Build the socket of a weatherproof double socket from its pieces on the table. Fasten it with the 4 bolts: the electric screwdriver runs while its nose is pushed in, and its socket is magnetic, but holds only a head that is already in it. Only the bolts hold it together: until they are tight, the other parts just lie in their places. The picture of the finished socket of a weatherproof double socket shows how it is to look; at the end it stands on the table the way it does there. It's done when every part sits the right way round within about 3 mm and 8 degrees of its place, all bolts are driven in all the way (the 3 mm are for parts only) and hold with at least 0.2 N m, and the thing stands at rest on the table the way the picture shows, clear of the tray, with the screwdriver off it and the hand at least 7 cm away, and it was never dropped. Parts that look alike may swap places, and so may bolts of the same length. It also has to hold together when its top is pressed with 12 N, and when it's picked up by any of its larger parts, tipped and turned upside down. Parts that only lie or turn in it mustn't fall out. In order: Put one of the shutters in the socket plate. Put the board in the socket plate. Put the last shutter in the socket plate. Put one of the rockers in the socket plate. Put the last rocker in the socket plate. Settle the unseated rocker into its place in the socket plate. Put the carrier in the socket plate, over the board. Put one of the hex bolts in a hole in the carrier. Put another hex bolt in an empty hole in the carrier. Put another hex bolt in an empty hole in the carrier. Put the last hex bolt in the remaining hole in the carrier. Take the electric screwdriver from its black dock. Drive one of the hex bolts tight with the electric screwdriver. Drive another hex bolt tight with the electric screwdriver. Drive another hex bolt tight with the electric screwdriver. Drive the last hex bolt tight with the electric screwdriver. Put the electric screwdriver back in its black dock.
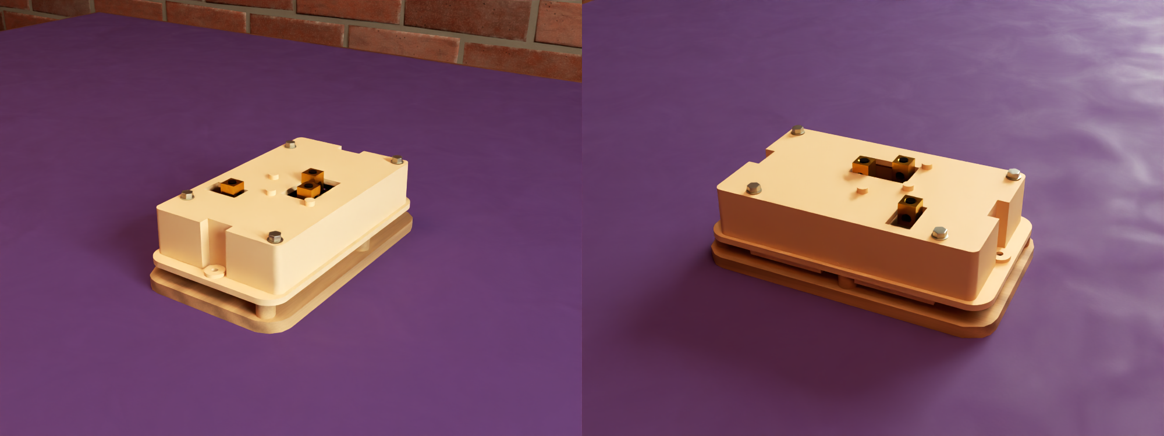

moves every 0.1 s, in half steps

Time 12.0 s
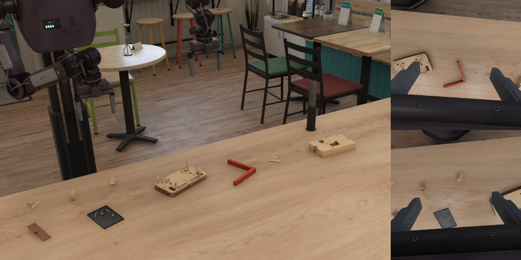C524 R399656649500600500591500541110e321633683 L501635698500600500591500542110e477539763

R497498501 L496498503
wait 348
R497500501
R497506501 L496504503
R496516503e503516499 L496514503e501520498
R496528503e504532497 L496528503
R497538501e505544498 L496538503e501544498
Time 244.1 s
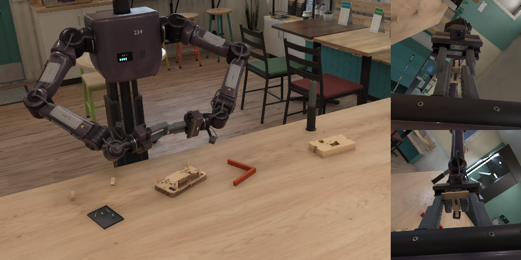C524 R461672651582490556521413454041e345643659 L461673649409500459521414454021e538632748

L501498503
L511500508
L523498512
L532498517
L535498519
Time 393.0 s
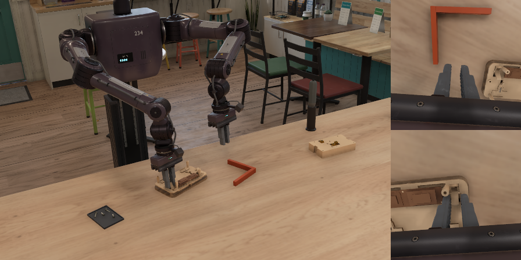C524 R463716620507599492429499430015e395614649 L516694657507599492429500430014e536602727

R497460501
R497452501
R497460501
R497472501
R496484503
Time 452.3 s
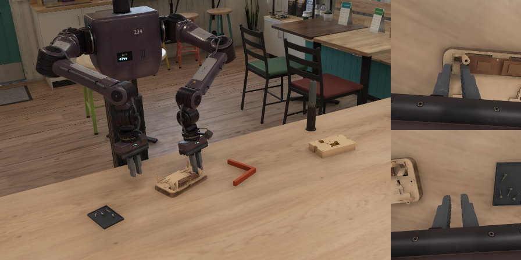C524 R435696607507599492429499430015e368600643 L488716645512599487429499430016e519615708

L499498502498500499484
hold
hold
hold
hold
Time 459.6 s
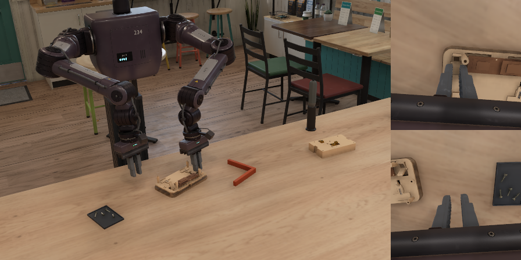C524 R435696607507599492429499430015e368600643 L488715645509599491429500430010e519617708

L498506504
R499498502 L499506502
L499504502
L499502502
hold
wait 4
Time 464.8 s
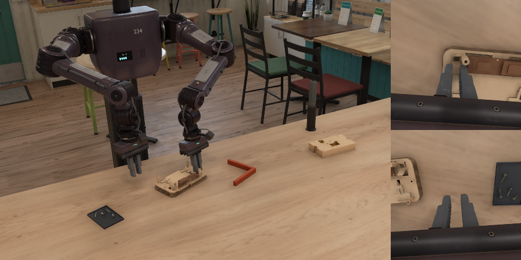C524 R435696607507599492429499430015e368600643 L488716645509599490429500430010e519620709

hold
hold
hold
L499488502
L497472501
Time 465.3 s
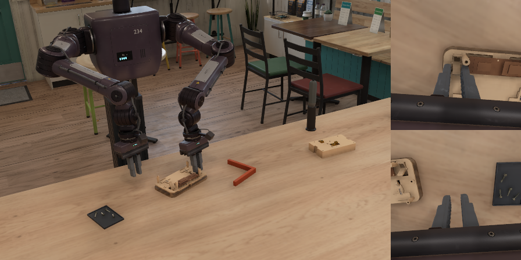C524 R435696607507599492429499430015e368600643 L488715645509599491429500430015e519619709

L497458501
L498452504
L501458503
L501470503e501478494
L502484501
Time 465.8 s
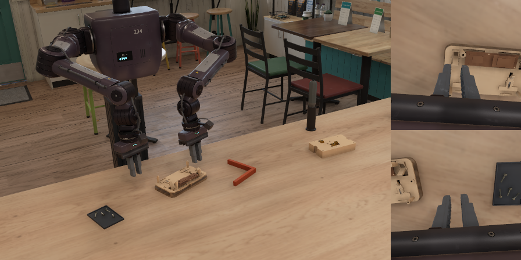C524 R435696607507599492429499430015e368600643 L488705645509599490429500430015e521614709

L499494502
hold
hold
hold
hold
hold
L501498503
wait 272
L499486502e496486495
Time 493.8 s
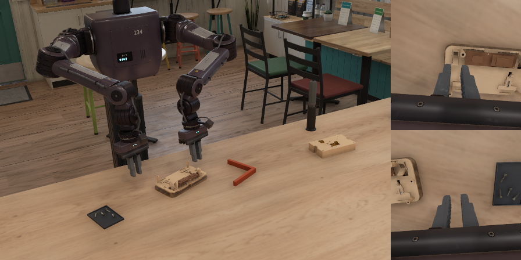C524 R435696607507599492429499430015e368600643 L488704644509599491429500430015e521613709

L503472504500498500540e500470496
L526468511499484502540
L555474525500468504540e532480529
L577484530500454509540e538476539
L587494533500448509540
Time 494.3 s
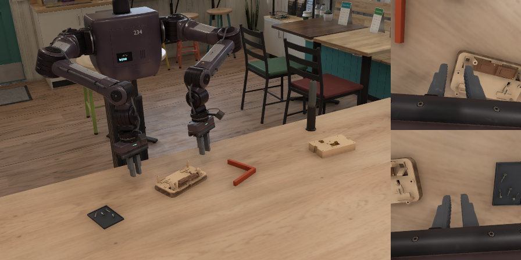C524 R435696607507599492429499430015e368600643 L499698648508599492446497416033e527606715

L588500535501446507540
L586502534502446508540
L587500533502446508540
L587498533502446505534
L584500534502448505500
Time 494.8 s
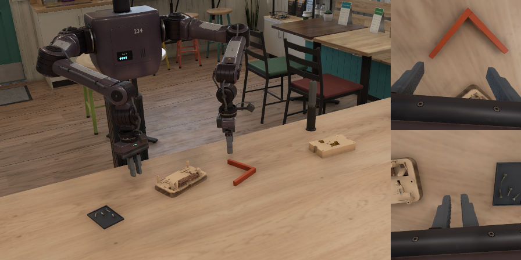C524 R435696607507599492429499430015e368600643 L523698657503600496496497400105e536607728

L581500532503450506500
L572500527504456505500e508492511
L558498519502464501500e504482502
L540496514502474501500
L524496510502484501500e498490495
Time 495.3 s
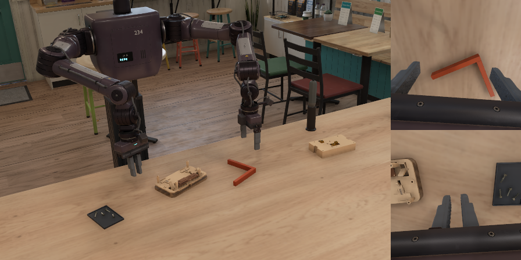C524 R435695607507599492429499430015e368600643 L541698663500600499534499406110e539605734

Re509502500 L511500508500492500500
hold
L497496501500500500500
hold
hold
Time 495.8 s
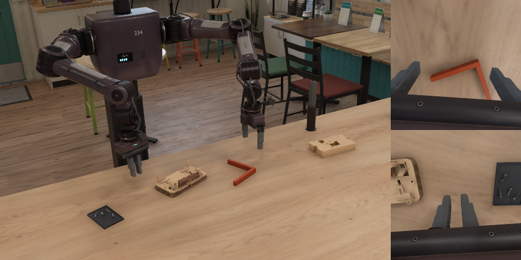C524 R435696607507599492429499430015e368600643 L543699664500600500537500407110e539603734

hold
B500502500
B501508500
B503518500
B505530500
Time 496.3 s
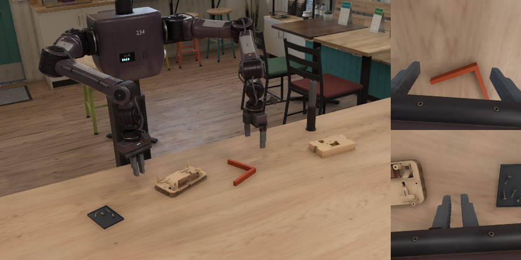C524 R439696608507599492429500430015e372600644 L547698665500600500537500407110e543603735

B507540500
B508547500
B509552500
L498498504 B509556500
B510558500
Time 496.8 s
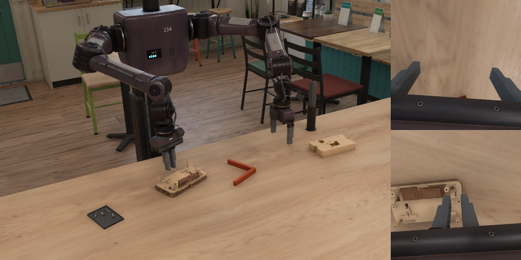C524 R468696615507599492429499430015e398600651 L576699673500600500537500407110e569603742

B509557500
B509554500
B508549500
B507543500
B506535500
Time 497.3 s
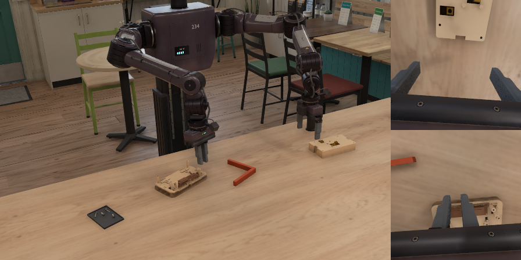C524 R495696623506599492429499430015e425600658 L603699680499600500537500407110e597603749

B504525500
B502514500
hold
hold
hold
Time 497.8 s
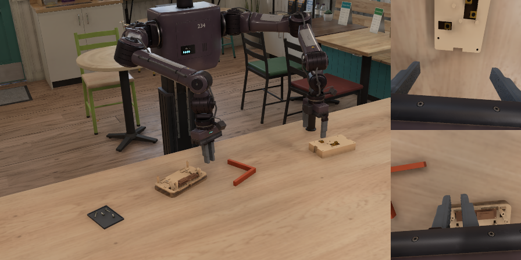C524 R499696624507599492429499430015e432600660 L607698681500600500537500407110e604603751

hold
hold
hold
hold
hold
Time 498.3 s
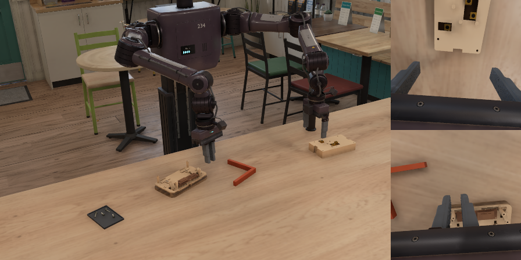C524 R500696624507599492429499430015e433600660 L608699681500600500537500407110e604603751

hold
hold
hold
hold
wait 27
L503498504
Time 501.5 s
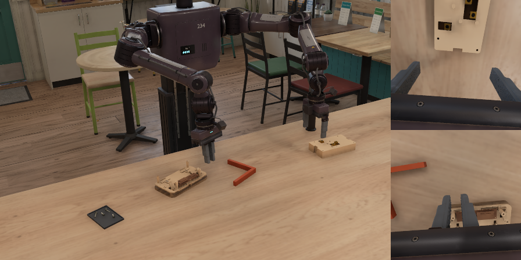C524 R500696624507599492429499430015e433600660 L608699681500600500537500407110e604603751

L514500508
L531502514
L551506523
L567508527
L577508530
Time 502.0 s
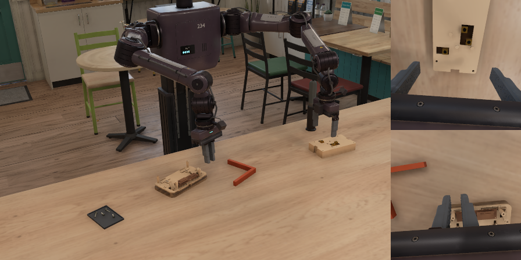C524 R500696624507599492429499430015e432600660 L621700686500600500537500407110e605604753

L579508531
L574510531
L561516526
L536526517
L516532508
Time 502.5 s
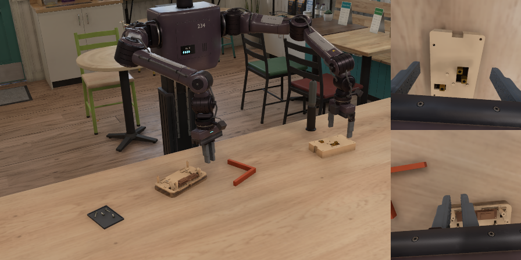C524 R500696624507599492429499430015e432600660 L637706692499600500537500407110e605607753

L503526504
L496516503
L496506503
hold
hold
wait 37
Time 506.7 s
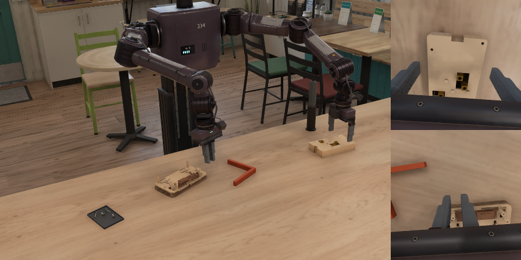C524 R500696624507599492429499430015e432600660 L638710692500600500537500407110e604610752

L495508502500498500500
L495522502
L495528502
L495526502
L495524502
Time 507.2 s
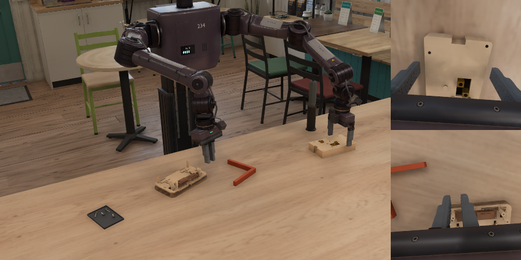C524 R500696624507599492429499430015e433600660 L637716692499600500538500407110e603613750

L496520503
L496520503
L496518503
L496510503
hold
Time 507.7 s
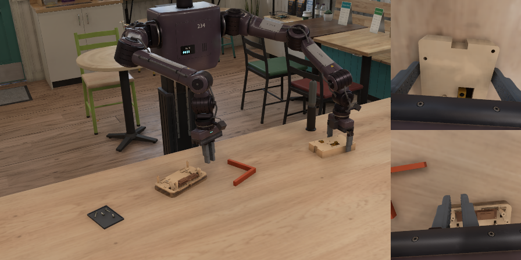C524 R500696624507599492429499430015e432600660 L637721692499600500538500407110e601616748

hold
L496496503500500500476
hold
L496498503
hold
hold
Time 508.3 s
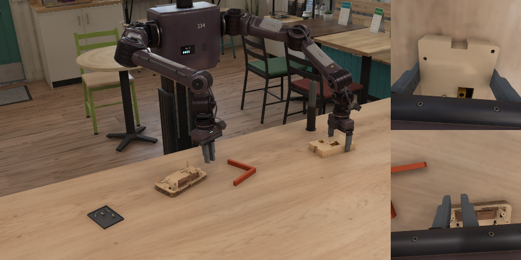C524 R500696624507599492429499430015e432600660 L637721692499600500537500407098e601616748

hold
hold
hold
hold
hold
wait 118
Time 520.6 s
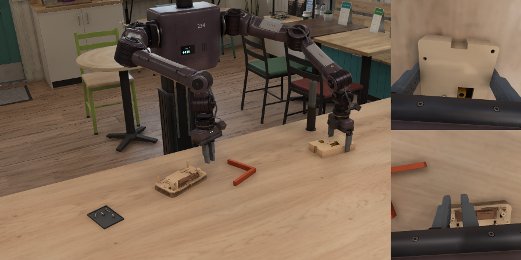C524 R500696624507599492429499430015e433600660 L637721692500600500538500407098e601616748

hold
hold
hold
hold
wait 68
R496498500 L496484503
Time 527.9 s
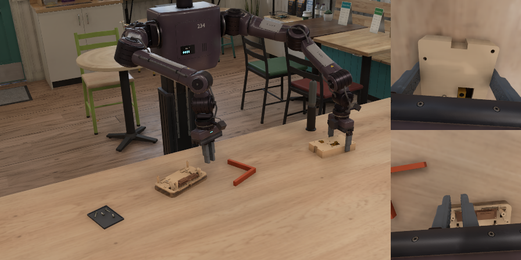C524 R500696624507599492429499430015e433600660 L637721692500600500538500407098e601616748

R493500501 L496466503
R489498499 L495440502500502500500e509464505
R485498499 L488418501500506500500
R482498495 L465420493500522500500
R480500494 L436440484500544500500
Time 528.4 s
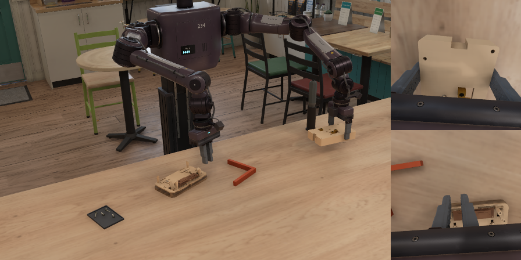C524 R497696623507599492429499430015e431600660 L634706691500600500530500405098e605606754

R479498493 L417464476500558500500
R475498491 L409484474500564500500
R473498490 L408494473502566501500
R472498489 L409496474501564503500
R469498490 L408496473499564502500e484488466
